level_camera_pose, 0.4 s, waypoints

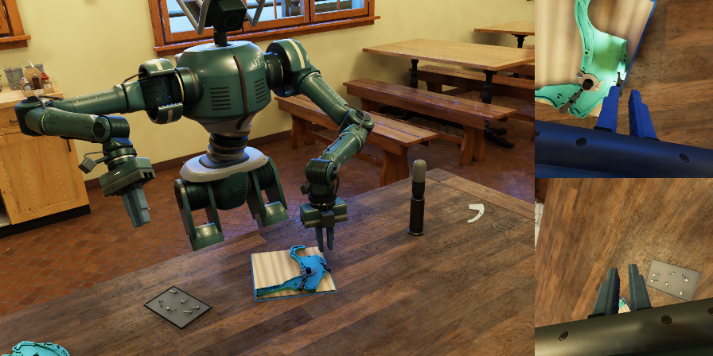R -303 461 896, 28 82 -49, -87 44 23, 13. L 102 663 1074, 3 100 0, 98 -3 19, 14. Base. Camera 740, -3 39 92, 100 7 0
R424615474528582451413544523013 L525666518503600500598497519014 B500500500

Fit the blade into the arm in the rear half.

L551640534514597479597491521014
